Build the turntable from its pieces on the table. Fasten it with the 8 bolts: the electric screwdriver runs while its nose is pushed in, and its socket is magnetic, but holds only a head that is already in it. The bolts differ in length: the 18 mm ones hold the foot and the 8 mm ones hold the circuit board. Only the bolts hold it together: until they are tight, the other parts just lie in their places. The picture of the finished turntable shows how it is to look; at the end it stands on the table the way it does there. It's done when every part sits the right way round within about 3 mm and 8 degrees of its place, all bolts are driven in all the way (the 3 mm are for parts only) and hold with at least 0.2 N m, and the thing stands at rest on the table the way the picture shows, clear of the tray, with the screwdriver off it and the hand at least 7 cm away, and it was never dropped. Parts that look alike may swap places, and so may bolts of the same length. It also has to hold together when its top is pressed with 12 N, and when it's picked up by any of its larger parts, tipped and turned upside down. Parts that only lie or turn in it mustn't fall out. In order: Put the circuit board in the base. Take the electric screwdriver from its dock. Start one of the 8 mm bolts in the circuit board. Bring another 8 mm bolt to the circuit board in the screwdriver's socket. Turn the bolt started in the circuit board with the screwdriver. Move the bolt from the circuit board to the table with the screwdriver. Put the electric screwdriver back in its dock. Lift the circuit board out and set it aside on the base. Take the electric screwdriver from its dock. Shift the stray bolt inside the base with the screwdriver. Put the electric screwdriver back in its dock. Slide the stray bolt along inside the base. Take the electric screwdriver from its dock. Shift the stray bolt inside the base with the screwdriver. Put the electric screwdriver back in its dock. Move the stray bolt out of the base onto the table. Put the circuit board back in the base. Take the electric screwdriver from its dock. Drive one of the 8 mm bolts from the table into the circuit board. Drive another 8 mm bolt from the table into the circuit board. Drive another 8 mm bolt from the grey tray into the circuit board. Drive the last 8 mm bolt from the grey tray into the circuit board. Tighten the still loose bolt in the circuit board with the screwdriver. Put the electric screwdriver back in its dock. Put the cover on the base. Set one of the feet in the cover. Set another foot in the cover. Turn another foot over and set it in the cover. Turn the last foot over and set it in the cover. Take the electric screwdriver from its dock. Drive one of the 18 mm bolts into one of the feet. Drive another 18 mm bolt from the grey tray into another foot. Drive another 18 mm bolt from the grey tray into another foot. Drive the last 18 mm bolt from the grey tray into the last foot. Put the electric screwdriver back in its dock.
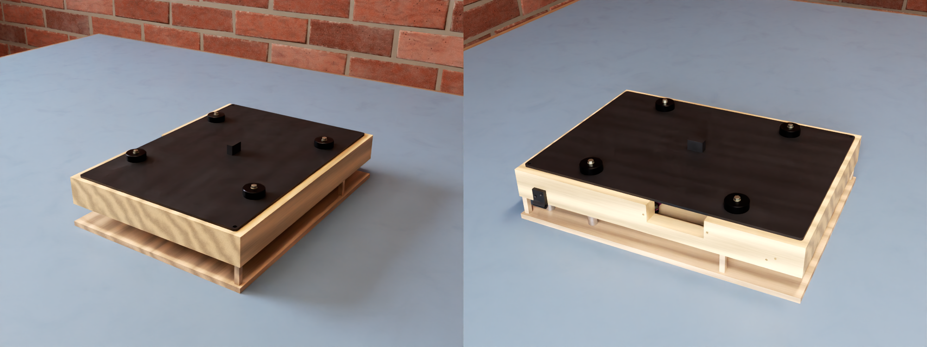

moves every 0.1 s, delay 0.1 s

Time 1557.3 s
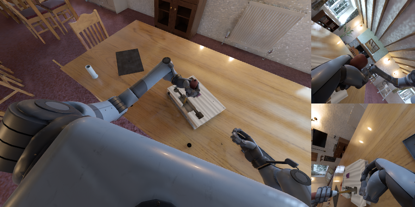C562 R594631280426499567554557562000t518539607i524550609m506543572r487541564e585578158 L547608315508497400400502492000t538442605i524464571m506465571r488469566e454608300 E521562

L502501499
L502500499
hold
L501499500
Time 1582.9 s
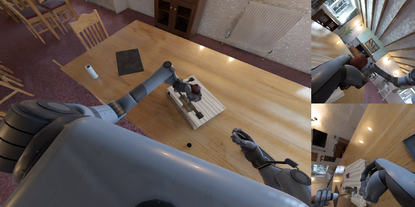C562 R594631280426499567554557562000t518539607i524550609m506543572r487541564e585578158 L548608309508497400400502492000t538442605i524464571m506465571r488469566e452610296 E521562

L503499499i501492485
L502500499
L502500500
L502500500
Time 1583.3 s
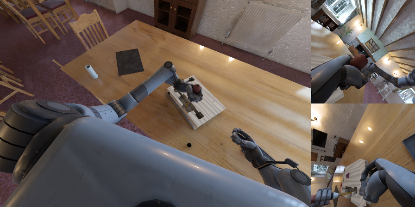C562 R594631280426499567554557562000t518539607i524550609m506543572r487541564e585578158 L549608309508497400400502492000t538442605i524464571m506465571r488469566e453610296 E521562

L502500501
L502499501
L502499501
hold
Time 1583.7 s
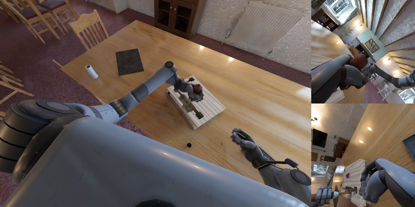C562 R594631280426499567554557562000t518539607i524550609m506543572r487541564e585578158 L550608309508497400400502492000t538442605i524464571m506465571r488469566e454610297 E521562

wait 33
Lm501493486
hold
hold
hold
hold
hold
hold
hold
hold
hold
hold
hold
hold
hold
hold
hold
hold
hold
hold
hold
hold
hold
hold
hold
Li501493484
hold
hold
hold
hold
hold
hold
hold
hold
hold
hold
hold
hold
hold
hold
hold
hold
L500499499
L500499498
L500499498
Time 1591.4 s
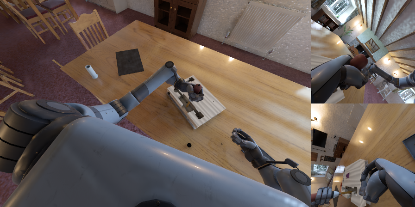C562 R594631280426499567554557562000t518539607i524550609m506543572r487541564e585578158 L550608309508497400400502492000t538442605i524464571m506465571r488469566e454610296 E521562

L499499498
L500500498
L501500499
L502499500
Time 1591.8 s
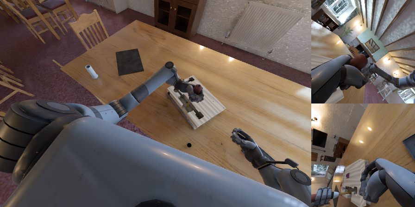C562 R594631280426499567554557562000t518539607i524550609m506543572r487541564e585578158 L550609308508497400400502492000t538442605i524464571m506465571r488469566e454610296 E521562

L502498500
L502499500
L503499500
L503499500
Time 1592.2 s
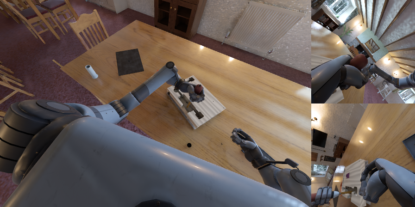C562 R594631280426499567554557562000t518539607i524550609m506543572r487541564e585578158 L551608308508497400400502492000t538442605i524464571m506465571r488469566e455610296 E521562

L502499500i501492485
L502499501e499497505
L502499501e498496508
L502499501
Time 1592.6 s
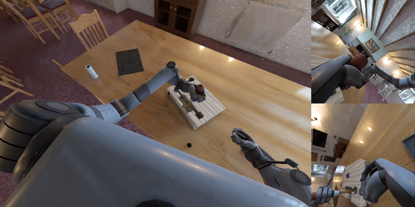C562 R594631280426499567554557562000t518539607i524550609m506543572r487541564e585578158 L553608309508497400400502492000t538442605i524464571m506465571r488469566e455609298 E521562

L502499501
L502499502e500497505
L502499502
L501499502e500496506
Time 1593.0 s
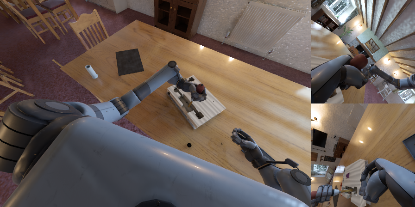C562 R594631280426499567554557562000t518539607i524550609m506543572r487541564e585578158 L554608310508497400400502492000t538442605i524464571m506465571r488469566e455608300 E521562

L501500502
L501500502
L501499501
L501499502
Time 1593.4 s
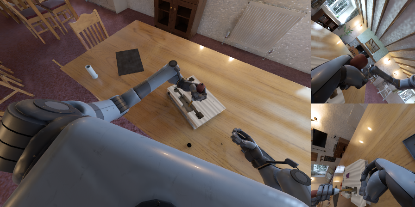C562 R594631280426499567554557562000t518539607i524550609m506543572r487541564e585578158 L554608310508497400400502492000t538442605i524464571m506465571r488469566e456607301 E521562

L502499502
hold
L500499499
L499498498
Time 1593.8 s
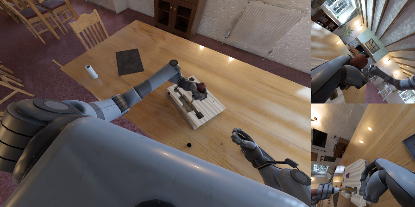C562 R594631280426499567554557562000t518539607i524550609m506543572r487541564e585578158 L555608311508497400400502492000t538442605i524464571m506465571r488469566e456606301 E521562

L498495498
L497493497
L496492497
L496491496
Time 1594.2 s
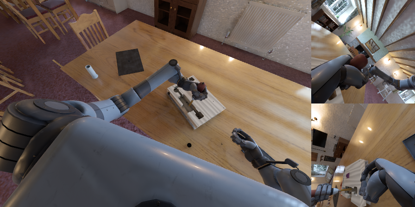C562 R594631280426499567554557562000t518539607i524550609m506543572r487541564e585578158 L554606310508497400400502492000t538442605i524464571m506465571r488469566e455607301 E521562

L496490495
L497492494
L498494495
L499496498
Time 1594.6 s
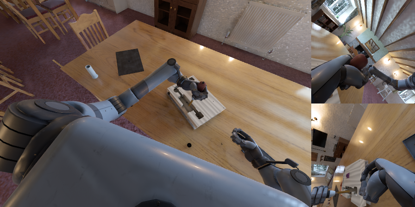C562 R594631280426499567554557562000t518539607i524550609m506543572r487541564e585578158 L553603308508497400400502492000t538442605i524464571m506465571r488469566e452608300 E521562

L500498500
hold
hold
hold
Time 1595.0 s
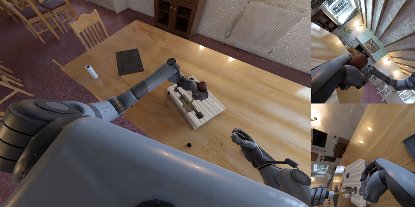C562 R594631280426499567554557562000t518539607i524550609m506543572r487541564e585578158 L552602308508497400400502492000t538442605i524464571m506465571r488469566e452608300 E521562

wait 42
Li501493484
hold
hold
hold
hold
hold
hold
hold
hold
hold
hold
Lm501492487
hold
hold
hold
hold
hold
hold
hold
L500500500
L501502503
L502504506
L502506510
L502507511
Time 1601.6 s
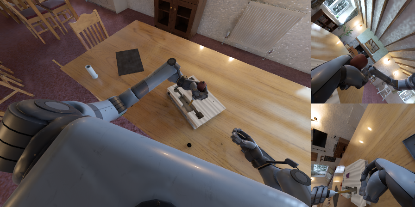C562 R594631280426499567554557562000t518539607i524550609m506543572r487541564e585578158 L553604310508497400400502492000t538442605i524464571m506465571r488469566e454607301 E521562

L502506508
L502505504
L501504501m501492486
L500503500
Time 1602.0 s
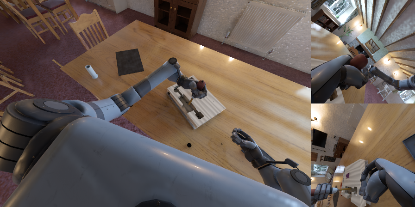C562 R594631280426499567554557562000t518539607i524550609m506543572r487541564e585578158 L554607313508497400400502492000t538442605i524464571m506465571r488469566e457606302 E521562

L499502500
Li501492485
L498500500
hold
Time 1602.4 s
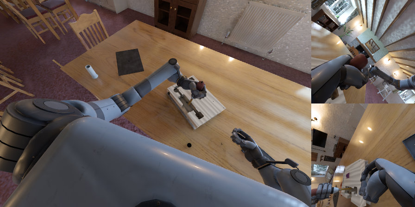C562 R594631280426499567554557562000t518539607i524550609m506543572r487541564e585578158 L554608313508497400400502492000t538442605i524464571m506465571r488469566e456606302 E521562

L497499500
L496499500
L496499500
L496500500
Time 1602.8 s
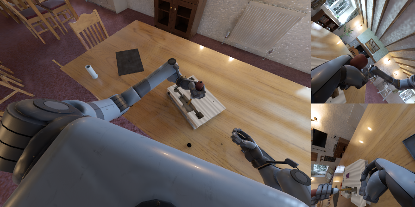C562 R594631280426499567554557562000t518539607i524550609m506543572r487541564e585578158 L552608313508497400400502492000t538442605i524464571m506465571r488469566e455606302 E521562

L497500500
L497500500
hold
L499499500
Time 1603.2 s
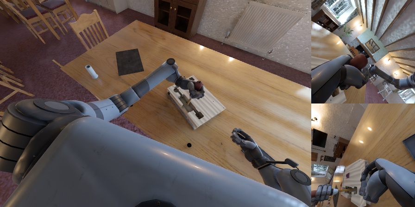C562 R594631280426499567554557562000t518539607i524550609m506543572r487541564e585578158 L551608313508497400400502492000t538442605i524464571m506465571r488469566e454606302 E521562

L500498500
L500497500
L500496499
L501496498
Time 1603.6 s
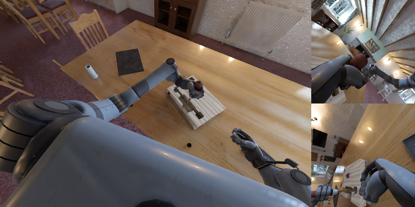C562 R594631280426499567554557562000t518539607i524550609m506543572r487541564e585578158 L551607313508497400400502492000t538442605i524464571m506465571r488469566e454606302 E521562

L502496495
L502497492
L501498492
L500499494
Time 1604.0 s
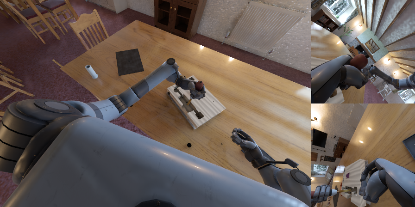C562 R594631280426499567554557562000t518539607i524550609m506543572r487541564e585578158 L552606311508497400400502492000t538442605i524464571m506465571r488469566e454607300 E521562

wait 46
Li501493484
hold
hold
hold
hold
hold
hold
hold
hold
hold
hold
hold
hold
hold
hold
hold
hold
hold
hold
hold
hold
hold
hold
hold
hold
hold
hold
hold
L500500500
L500501501i501492485
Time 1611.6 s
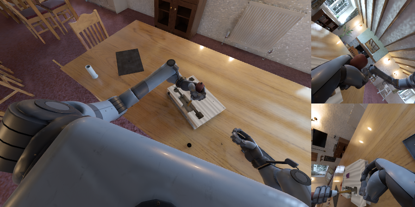C562 R594631280426499567554557562000t518539607i524550609m506543572r487541564e585578158 L552606310508497400400502492000t538442605i524464571m506465571r488469565e453608300 E521562

L500503501
L500504501
L500503501
L500501501m501493486
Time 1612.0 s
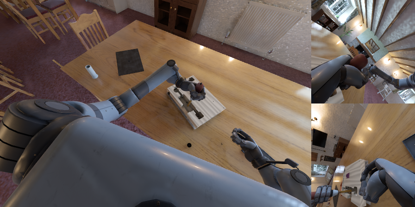C562 R594631280426499567554557562000t518539607i524550609m506543572r487541564e585578158 L552608310508497400400502492000t538442605i524464571m506465571r488469566e454607300 E521562

L500500501m501493486
L500500501
L501500502
L501500502
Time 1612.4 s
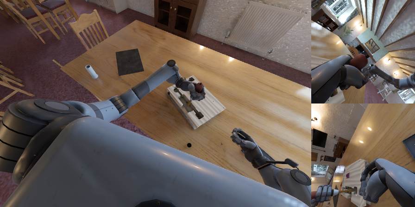C562 R594631280426499567554557562000t518539607i524550609m506543572r487541564e585578158 L552608311508497400400502492000t538442605i524464571m506465571r488469565e455607301 E521562

L500499502
L500499502
L500499502
L500499502
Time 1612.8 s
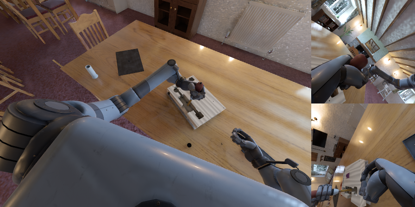C562 R594631280426499567554557562000t518539607i524550609m506543572r487541564e585578158 L552608312508497400400502492000t538442605i524464571m506465571r488469565e455607301 E521562

L500499502
L500499502m501492486
L500499502m501492486
L500499502
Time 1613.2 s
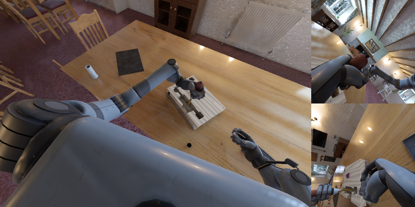C562 R594631280426499567554557562000t518539607i524550609m506543572r487541564e585578158 L553608313508497400400502492000t538442605i524464571m506465571r488469565e456606302 E521562

hold
L499500501
L499500502
hold
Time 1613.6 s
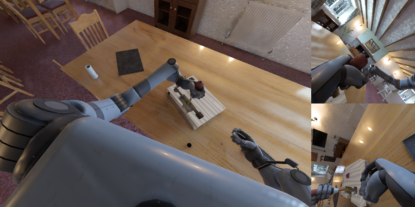C562 R594631280426499567554557562000t518539607i524550609m506543572r487541564e585578158 L552608314508497400400502492000t538442605i524464571m506465571r488469565e456606302 E521562

L500499501
L499499501
hold
L500498499
